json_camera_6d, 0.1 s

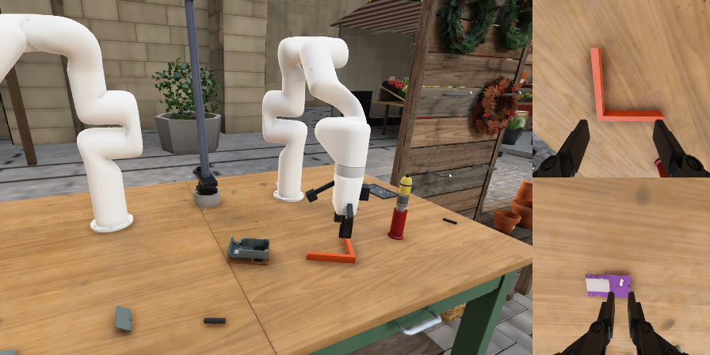R -715 185 595, 0 94 35, 86 -18 48, 18. L 212 131 816, -3 94 33, 7 -33 94, 80. Camera 480, 3 -94 -33
{"right": {"position": [-0.715, 0.185, 0.595], "rotation": [-0.512, -0.295, 0.807, 0.859, -0.179, 0.480], "gripper": 0.018}, "left": {"position": [0.212, 0.131, 0.816], "rotation": [-0.997, -0.051, 0.060, 0.073, -0.329, 0.941], "gripper": 0.080}}

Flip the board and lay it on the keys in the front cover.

{"right": {"position": [-0.717, 0.200, 0.600], "rotation": [-0.512, -0.292, 0.808, 0.858, -0.204, 0.471], "gripper": 0.018}, "left": {"position": [0.212, 0.131, 0.816], "rotation": [-0.997, -0.052, 0.060, 0.073, -0.329, 0.941], "gripper": 0.080}}
